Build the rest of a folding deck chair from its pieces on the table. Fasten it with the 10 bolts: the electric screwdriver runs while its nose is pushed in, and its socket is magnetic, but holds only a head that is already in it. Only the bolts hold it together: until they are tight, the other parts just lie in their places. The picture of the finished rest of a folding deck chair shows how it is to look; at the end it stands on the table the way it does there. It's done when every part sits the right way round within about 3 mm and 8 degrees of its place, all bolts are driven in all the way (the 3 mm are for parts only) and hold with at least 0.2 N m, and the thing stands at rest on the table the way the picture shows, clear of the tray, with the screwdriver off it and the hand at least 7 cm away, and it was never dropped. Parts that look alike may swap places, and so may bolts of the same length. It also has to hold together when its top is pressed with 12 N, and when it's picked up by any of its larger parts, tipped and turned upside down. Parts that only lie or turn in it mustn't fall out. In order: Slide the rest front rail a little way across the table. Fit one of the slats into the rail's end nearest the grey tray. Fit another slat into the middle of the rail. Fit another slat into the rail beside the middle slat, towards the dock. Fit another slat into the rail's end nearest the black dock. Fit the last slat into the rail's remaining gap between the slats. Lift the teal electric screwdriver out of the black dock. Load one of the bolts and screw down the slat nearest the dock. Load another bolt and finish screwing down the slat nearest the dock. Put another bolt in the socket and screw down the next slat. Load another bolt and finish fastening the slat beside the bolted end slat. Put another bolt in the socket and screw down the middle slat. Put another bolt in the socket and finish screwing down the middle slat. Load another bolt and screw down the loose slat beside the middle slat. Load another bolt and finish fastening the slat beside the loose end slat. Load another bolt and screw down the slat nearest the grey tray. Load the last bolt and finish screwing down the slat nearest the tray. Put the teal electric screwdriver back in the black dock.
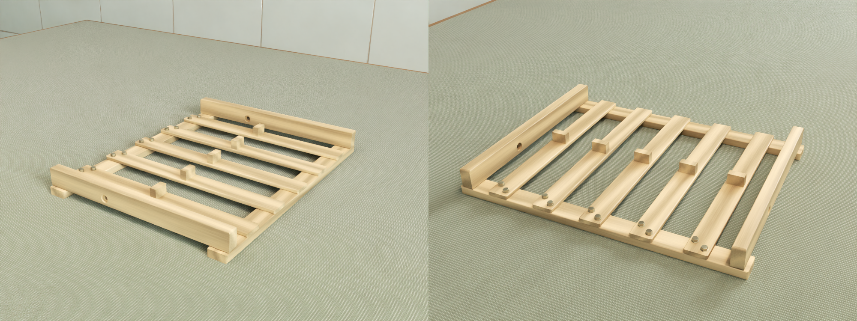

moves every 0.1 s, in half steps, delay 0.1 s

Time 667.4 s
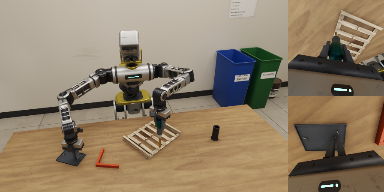C530 R397726472500600500599500488010e373664539 L521686487501600500426500567037e566632542

hold
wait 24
R500500500500496500500 L500500500
R500504502500490500500 L500504502
R502510502500482500500 L500508502
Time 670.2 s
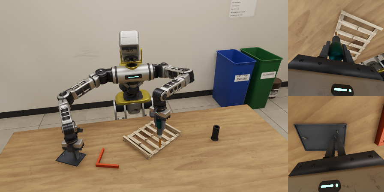C530 R397726472500600500600500490010e373664539 L521687487501600500426500567037e566633542

R502512502500480500500 L500510500
R502510502500482500500 L500512500
R500508502500490500500 L500514500
R500506500500496500497
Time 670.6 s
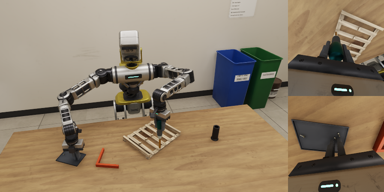C530 R397728473501600500600499504010e373664540 L521688487501600500425500567037e566633542

R500504500 L500510500
hold
hold
L500510500
